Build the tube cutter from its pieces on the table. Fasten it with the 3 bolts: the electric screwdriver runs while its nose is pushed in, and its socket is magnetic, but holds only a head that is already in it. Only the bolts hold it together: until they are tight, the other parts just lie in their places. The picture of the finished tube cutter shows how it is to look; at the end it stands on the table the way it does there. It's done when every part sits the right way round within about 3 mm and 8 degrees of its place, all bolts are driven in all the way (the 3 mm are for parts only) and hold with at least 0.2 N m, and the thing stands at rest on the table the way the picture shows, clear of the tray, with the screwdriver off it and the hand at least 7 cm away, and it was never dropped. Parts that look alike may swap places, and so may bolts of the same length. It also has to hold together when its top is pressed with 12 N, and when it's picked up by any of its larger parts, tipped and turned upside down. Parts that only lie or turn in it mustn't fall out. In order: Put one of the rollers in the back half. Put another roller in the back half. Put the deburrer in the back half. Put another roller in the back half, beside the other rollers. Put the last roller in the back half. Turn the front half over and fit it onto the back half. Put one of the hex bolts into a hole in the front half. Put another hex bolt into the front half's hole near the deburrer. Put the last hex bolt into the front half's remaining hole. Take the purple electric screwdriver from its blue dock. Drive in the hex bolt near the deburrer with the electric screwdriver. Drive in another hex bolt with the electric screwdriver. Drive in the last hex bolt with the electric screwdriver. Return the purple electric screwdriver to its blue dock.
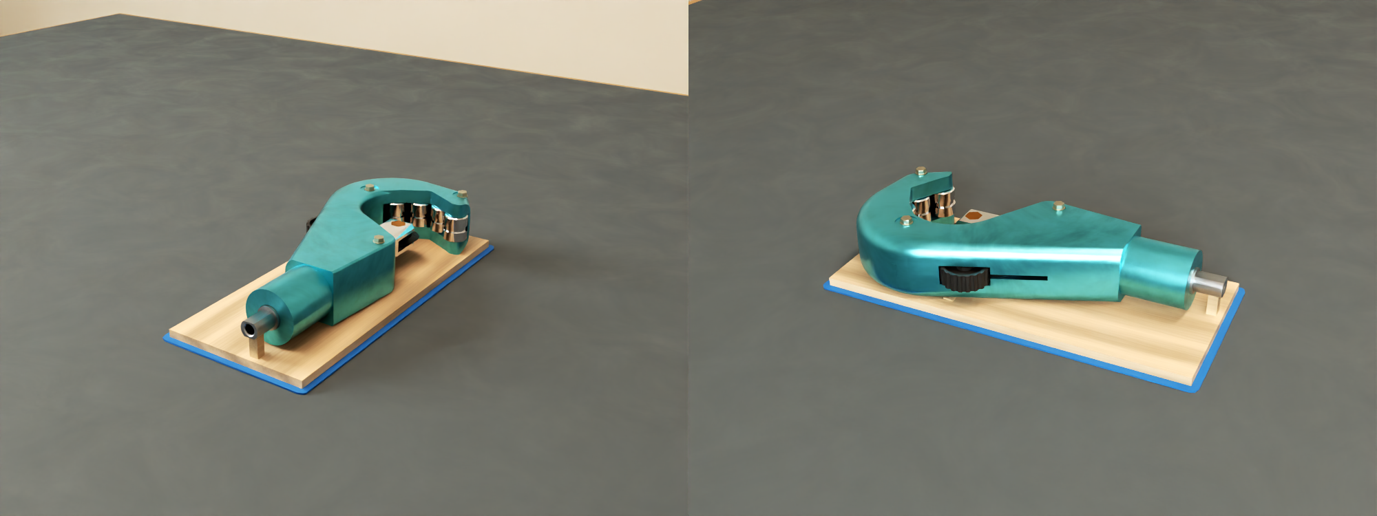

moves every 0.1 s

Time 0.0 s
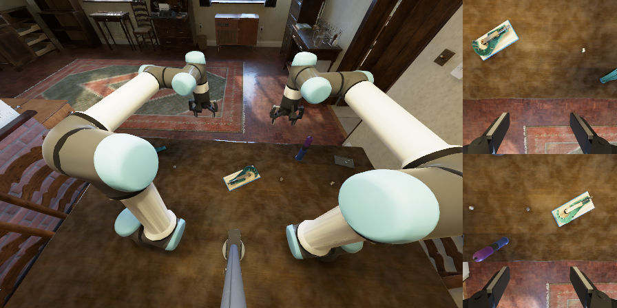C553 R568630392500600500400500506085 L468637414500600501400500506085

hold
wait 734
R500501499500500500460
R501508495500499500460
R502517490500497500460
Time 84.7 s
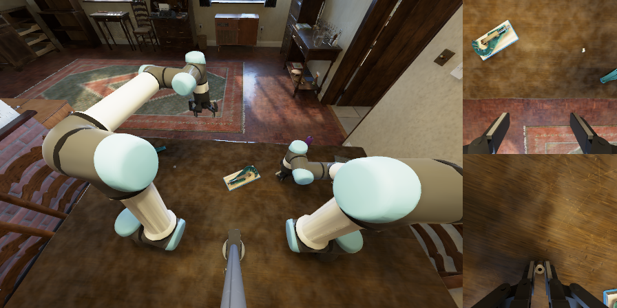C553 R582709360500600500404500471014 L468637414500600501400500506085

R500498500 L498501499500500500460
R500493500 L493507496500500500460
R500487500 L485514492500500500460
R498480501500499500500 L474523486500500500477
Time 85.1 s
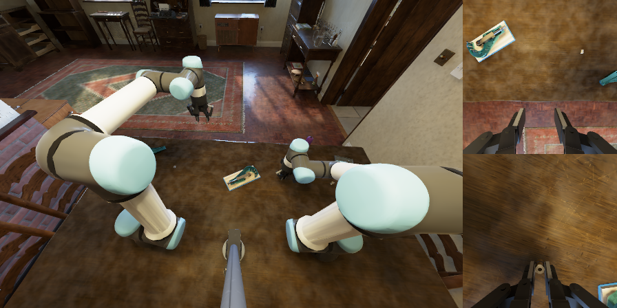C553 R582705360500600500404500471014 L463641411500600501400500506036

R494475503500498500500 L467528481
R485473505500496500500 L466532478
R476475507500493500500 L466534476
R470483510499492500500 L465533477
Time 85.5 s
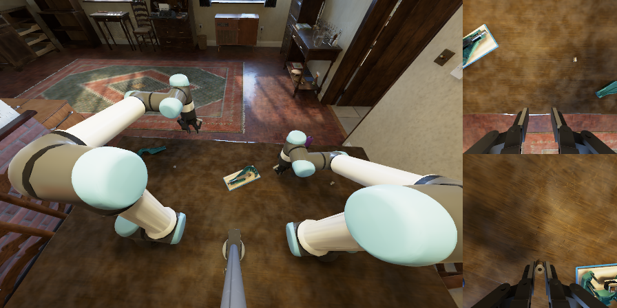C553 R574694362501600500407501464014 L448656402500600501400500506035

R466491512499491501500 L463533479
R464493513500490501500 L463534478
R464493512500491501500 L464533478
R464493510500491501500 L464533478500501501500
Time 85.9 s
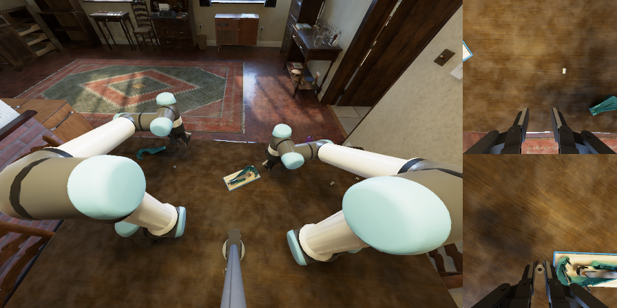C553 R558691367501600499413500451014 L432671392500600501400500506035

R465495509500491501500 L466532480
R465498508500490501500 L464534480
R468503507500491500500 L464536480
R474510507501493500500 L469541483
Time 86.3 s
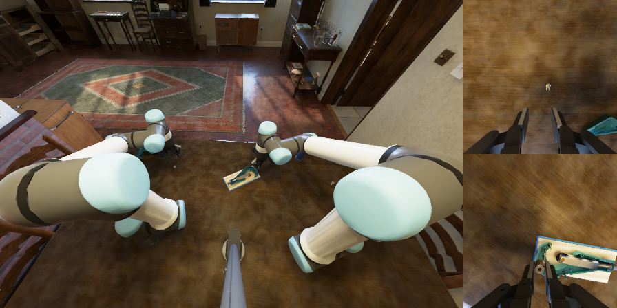C553 R544691371501600499420500439014 L416687383500600500400500507035

R483516506501496501500 L479542490
R492516503500498501500 L488536494
R498511501 L496524498
R500506501 L500512500
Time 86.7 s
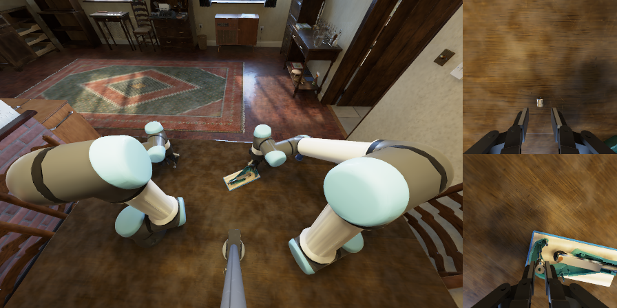C553 R540697372500600499422500437014 L412701380500600500400500506035

hold
hold
hold
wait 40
R500501500
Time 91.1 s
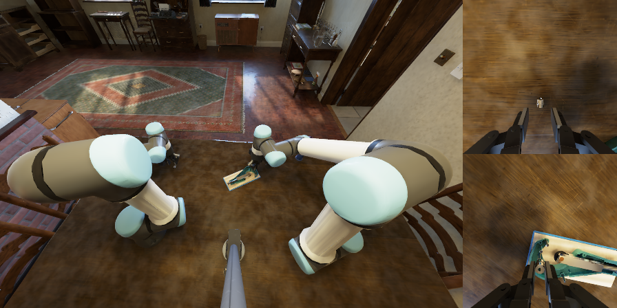C553 R540697372500600499422500437014 L412701381499600500400499506035

R500503500
R501504500
R501505501501499500500
R500505501
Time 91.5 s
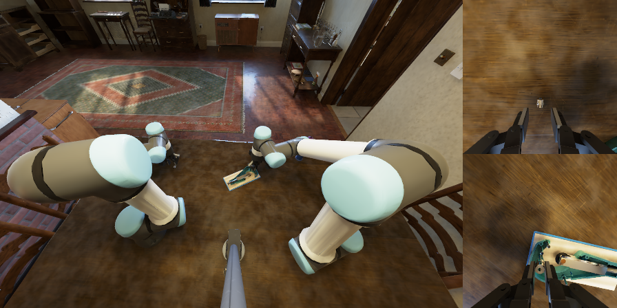C553 R541699372500600500423500436014 L412701381499600500400499507035

R500504500
R500502500
R500502500
R500502500
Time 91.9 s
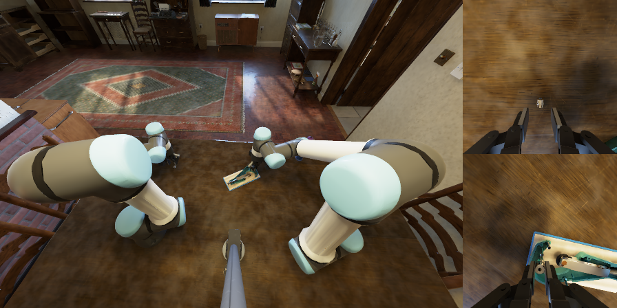C553 R540700372500600500423500437014 L412701381499600500400499507035

R500503500
R500505500
R500506500
R500506500
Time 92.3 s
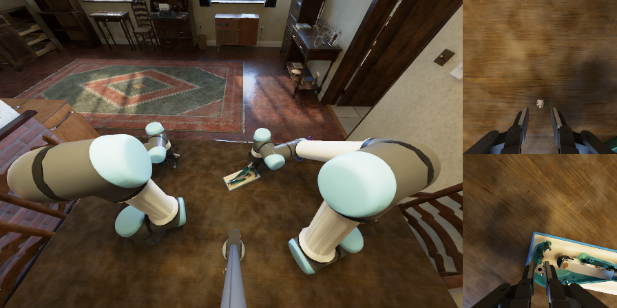C553 R540702372500600500423500437014 L412701381499600500400499507035

R500505500
R500505500
R500505500
R500505500
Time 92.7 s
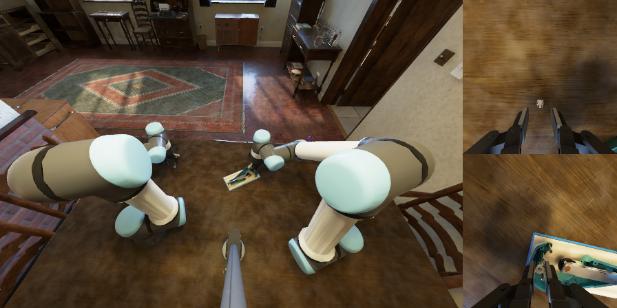C553 R540705372500600500423500437014 L412701381499600500400499507035

R500504500
R500503500
hold
hold
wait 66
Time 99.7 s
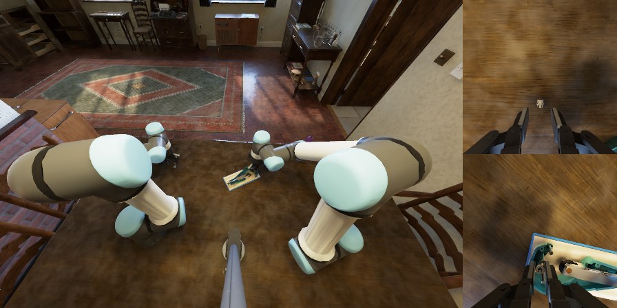C553 R540706372500600500423500437014 L412701381499600500400499507035

R500500500500500500514
R500500500500500500505
hold
hold
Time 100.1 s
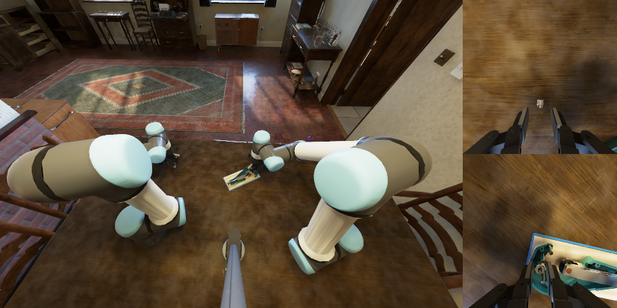C553 R540706372500600500423500437019 L412701381499600500400499507035

R500499500 L500501501500500500491
R500492499 L500507504
R501483499 L499514507500501500500
R501472499 L500520507500502500500
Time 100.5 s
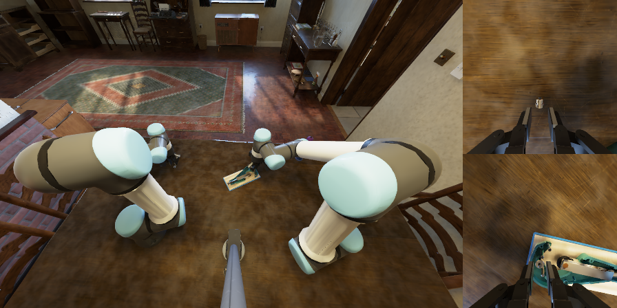C553 R541701372500600500423500437020 L412705383499600500400499508026

R502465499 L500521507
R501468500 L500517505
R500476500 L499511502
R499486500 L500506500
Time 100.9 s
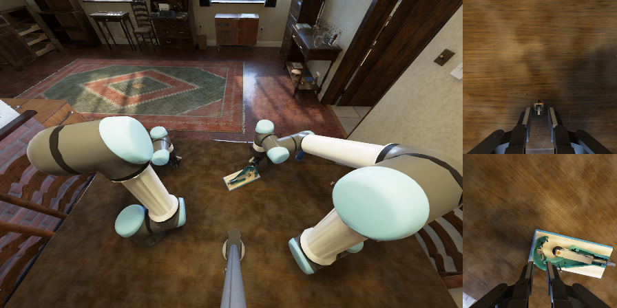C553 R541688372500600501423500437020 L411712384499600500400499508026

hold
hold
hold
L499500500500500500474
hold
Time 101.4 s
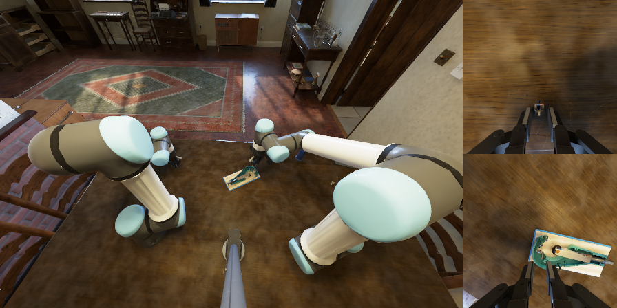C553 R541688372500600500423500437020 L411712384499600500400499508018

L500500500
hold
hold
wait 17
R500500500500501500508 L500499500
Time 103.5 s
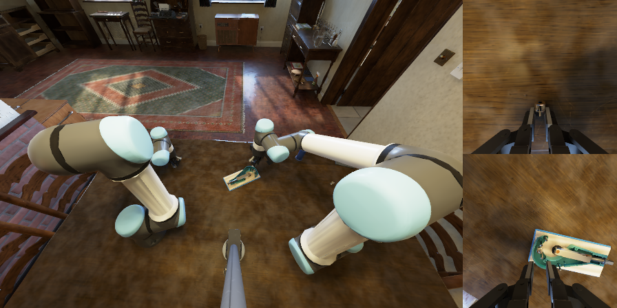C553 R541688372500600500423500437020 L411712384499600500400499508014

R493499499502501501500 L500494500
R483497497505501501500 L501488500
R469494495510503502500 L505477499499499499500
R459492493514504504500 L510468497496498498500
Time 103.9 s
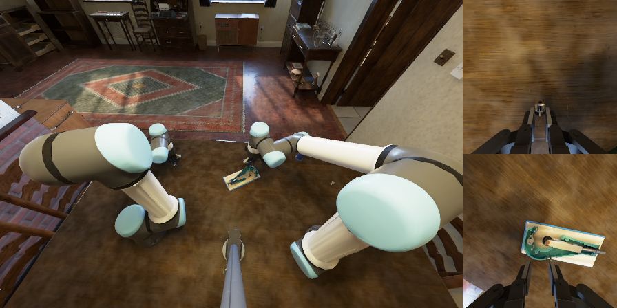C553 R531686370498599511420505440028 L413704384500600500400500507014

R453492491515505505500 L518469496492496496500
R449493490516505505500 L526476495489494495500
R448493490517505506500 L530483494488493494500
R448492491517505507500 L529489494487492494500
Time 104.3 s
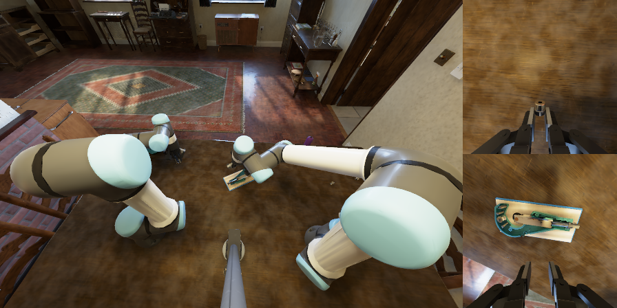C553 R509683366492594534415512448028 L424694382508599485400507498014

R448493491516504507500 L529492494486492494500
R449492491516504507500 L530492494487493495500
R450492491517504507500 L529492494487493495500
R450491492517504508500 L528492494486493495500
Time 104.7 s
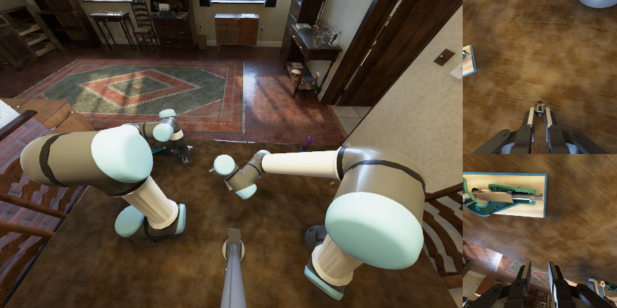C553 R486679362487582556411515457028 L437691379517593468402512485014

R448491492516504508500 L529492493486493495500
R448491493516503508500 L530492493486493496500
R450495497515503508500 L529493493486493497500
R455502504514502507500 L526494493487493497500
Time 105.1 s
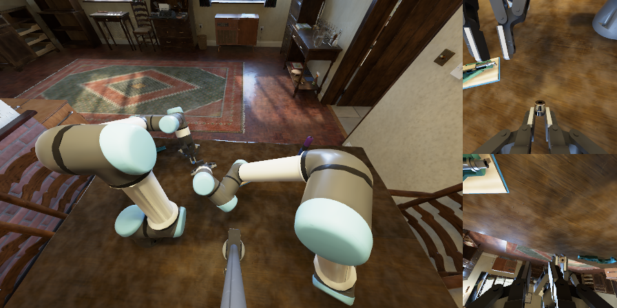C553 R464676360482566573407513465028 L449687376525585453405512473014

R468508510510501505500 L521496494490495497500
R485511514 L514497497493497498500
R495508511502500501500 L508498499495498499500
R499503505 L503500500498499499500
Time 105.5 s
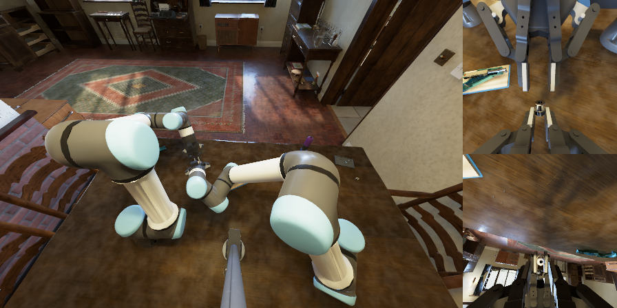C553 R458680364481561577406513467028 L455686375529579446406512467014

R500500501
L500500500
hold
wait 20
R499501502
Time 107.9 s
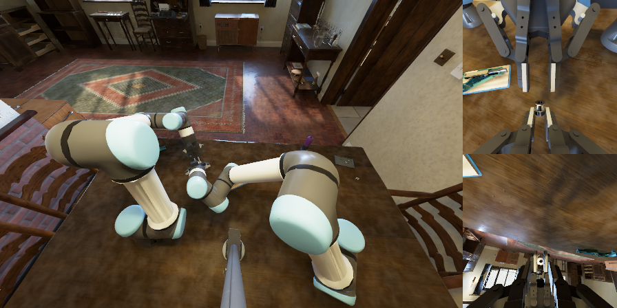C553 R458680364481560577406512467028 L455686375529579447406512467014

R496505507501501499500
R495508511501502499500
R497507510
R498505507
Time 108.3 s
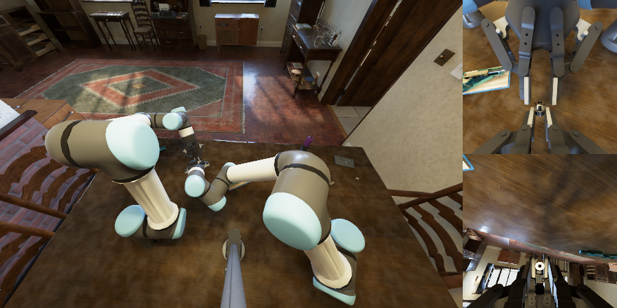C553 R457682368483560578406514469028 L455686375529579447406512467014

hold
R500501501501500500473
hold
hold
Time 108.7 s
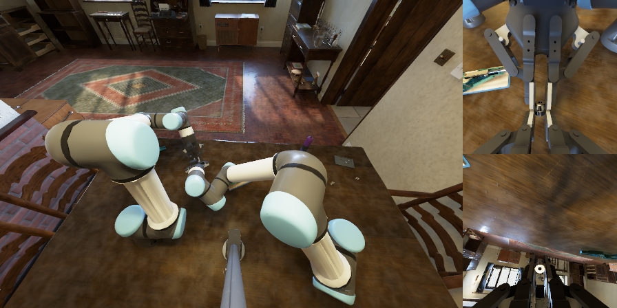C553 R456683369483559579406514469015 L455686375529579447406512467014

hold
hold
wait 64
L500500500500500500515
L500500500500500500510
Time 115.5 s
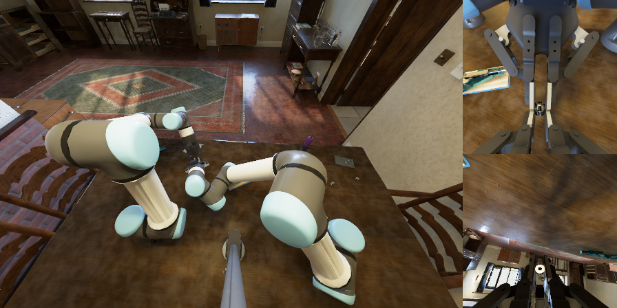C553 R456683369483559579406514469014 L455686375529579447406512467025

hold
hold
R500499499 L499498502
R501497495 L496491506
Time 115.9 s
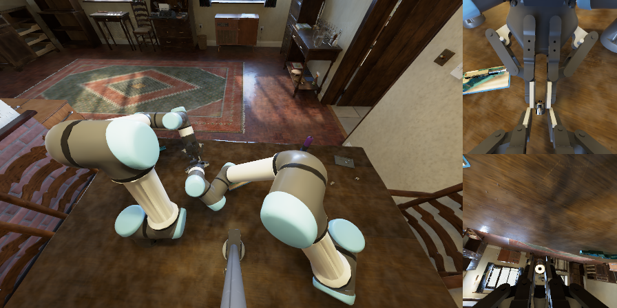C553 R456683368483559579406514469014 L454686375529579447406512467024

R502494490 L489484509500498501522
R506490487498500499500 L476483510500495505500
R513490487497500499500 L465487508500491508500
R521493491494500499500 L459493503501488510500
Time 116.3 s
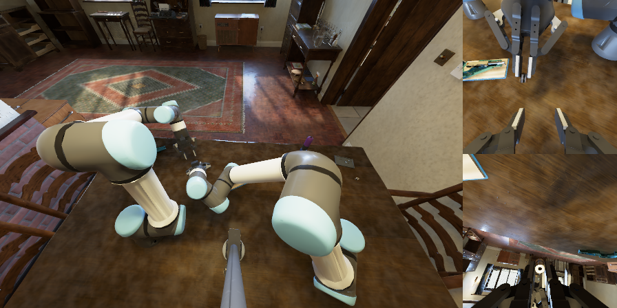C553 R461679363483561577406514468014 L443679379528582450409505458046

R527499496491500498500 L457500498501487512500
R532501500489500497500 L456503498501485512500
R535503503489500497500 L457505498501485512500
R535504503489500497500 L458505496501486512500
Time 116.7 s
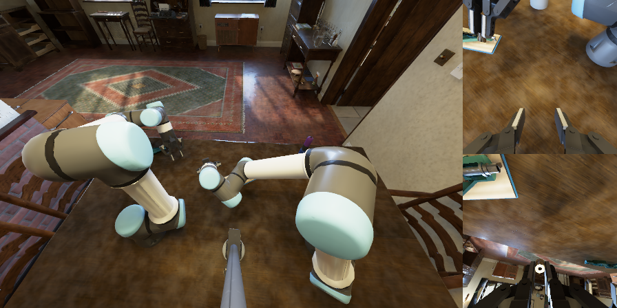C553 R475680363485573567407512466014 L424680378524587457422491438046

R534505502489501497500 L458504495502486511500
R534505503488501497500 L456505495502485511500
R533505504488500497500 L456506496502485511500
R533504504489500497500 L456506497502484510500
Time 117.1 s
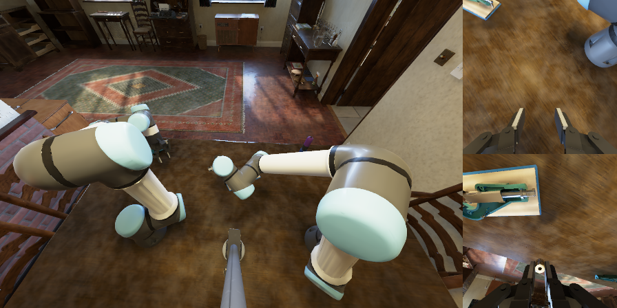C553 R488682364488582556407510465014 L407682376520591464437483424046

R533504504489500497500 L455505497502484510500
R532503503489500498500 L456505496503484510500
R532503502489500498500 L457504496503484510500
R533504503489500497500 L458504496503485509500
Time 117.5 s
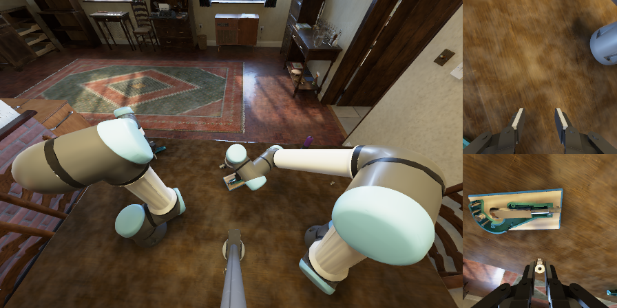C553 R504684366491591540408507463014 L385684374515595473464479409046

R535505504489500497500 L457504496503484509500
R534504503489500497500 L457503496503484508500
R534504502489500497500 L456504496503484508500
R535504502489500497500 L457505497504483508500
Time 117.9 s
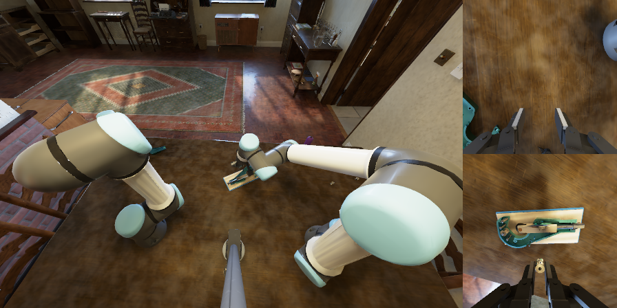C553 R520686367494597524408504461014 L366686372511597480491481402046

R533505501490500497500 L459505497504483507500
R532504502490500497500 L458505497504483507500
R533505502489500497500 L456505497504483507500
R531507502490500497500 L455505497505483506500
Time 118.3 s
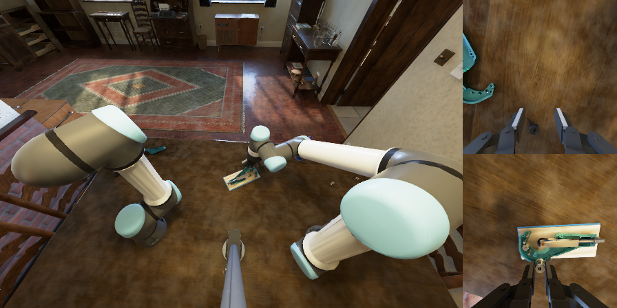C553 R532688368497599510408501461014 L349688370507599488515487402046

R526510501492500497500 L455505497505484505500
R519515500494500498500 L455505497505483505500
R511518500496500499500 L457507497505483505500
R505516501 L461517495505485505500
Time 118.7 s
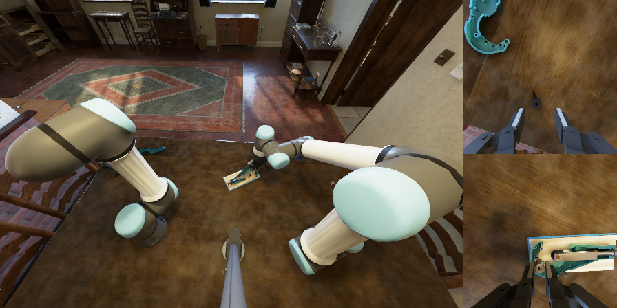C553 R541695368499600500408500461014 L327691368501600497543497410046

R501512501 L468525495504488504500
L482527498502493502500
R500501500 L493522500501497501500
L498512501
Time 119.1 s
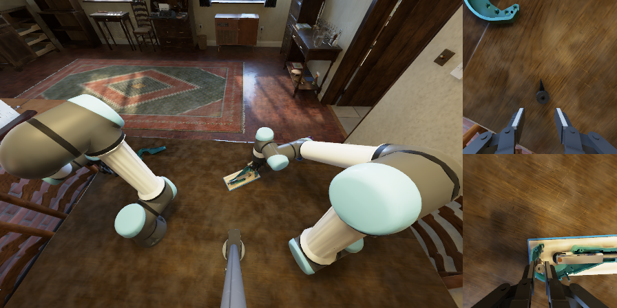C553 R541697368500600501408500461014 L320701367500600500551500414046

L500504501
hold
hold
hold
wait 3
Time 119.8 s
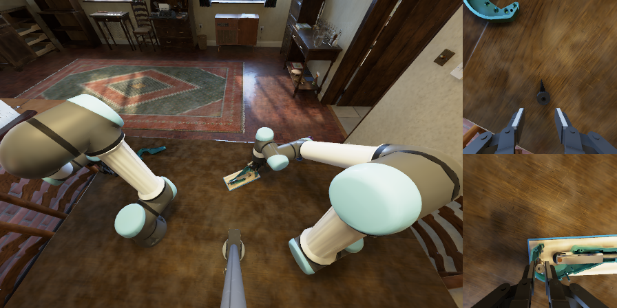C553 R541697368500600501408500461014 L320701367499600500551500414046

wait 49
R501502501
R502504501
R502506501
R501505501
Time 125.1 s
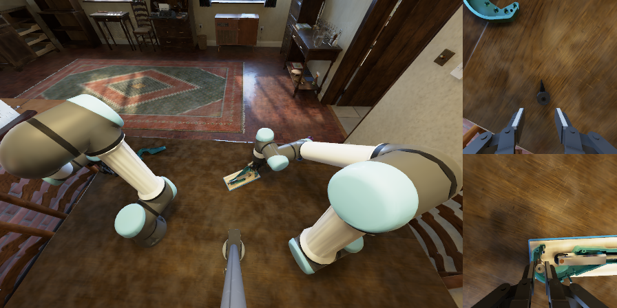C553 R542698369500600501408500461014 L320701368499600500551500414046

R501505500
R501504500
R500503500
R500502500
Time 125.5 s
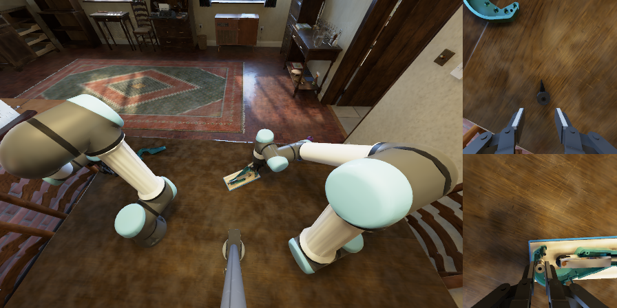C553 R542700369500600501408500461014 L320701367499600500551500414046

R500502500
R500504500
R500505500
R500506500
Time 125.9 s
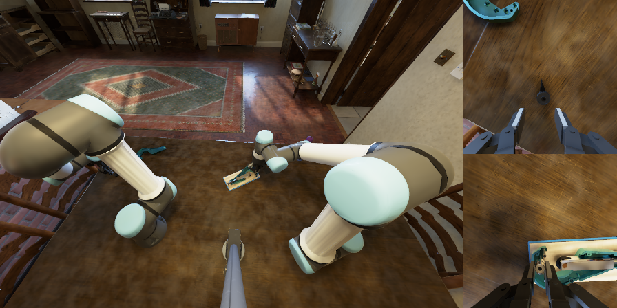C553 R542702369500600501408500461014 L320701367499600500551500414046

R500505500
R500505500
R500505500
R500505500
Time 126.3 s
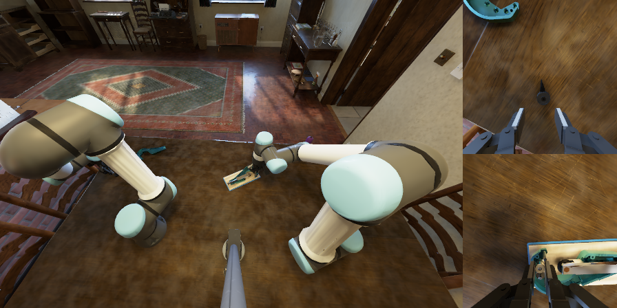C553 R542704369500600501408500461014 L320701367499600500551500414046

R500504501
R500504500
hold
hold
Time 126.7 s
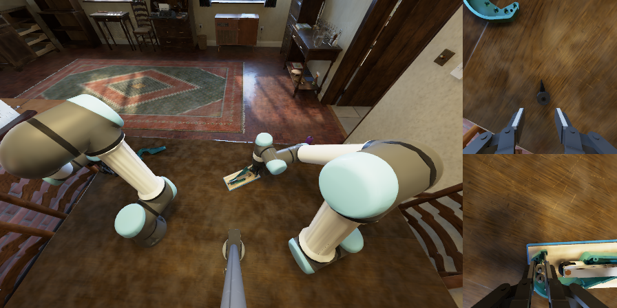C553 R542706369500600501408500461014 L320701367499600500551500414046

hold
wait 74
R500500500500500500514
R500500500500500500505
hold
